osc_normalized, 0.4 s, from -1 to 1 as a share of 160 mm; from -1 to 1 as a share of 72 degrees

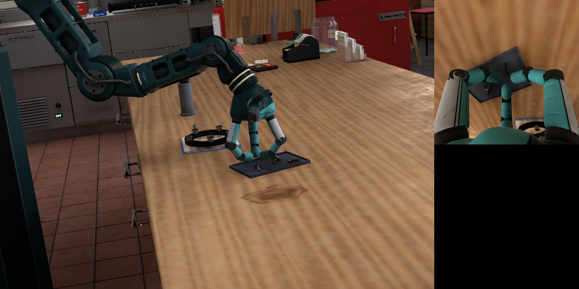R 568 49 784, 0 0 -100, -99 17 0, 18, tips 0 -17 136, 15 9 136, -15 8 137. Base. Camera 995 -1219 1194, -36 89 -27, 93 35 -11

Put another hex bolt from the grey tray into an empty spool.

[0.001, -0.007, -0.131, 0.000, 0.000, -0.007, 0.76, 0.000, 0.000, 0.000, 0.000, 0.000, 0.000, 0.000, 0.000, 0.000, 0.000, 0.000, 0.000]
